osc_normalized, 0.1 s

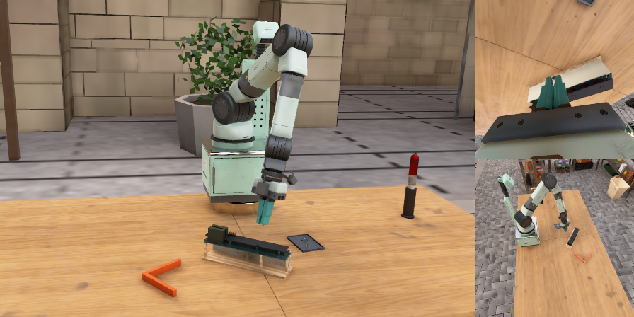R 402 -12 106, 16 -21 -96, 80 60 0, 6. Camera 1820 -398 693, -94 20 -26, 20 98 3

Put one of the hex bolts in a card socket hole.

[-0.003, -0.057, 0.008, 0.040, 0.029, -0.097, 0.99]
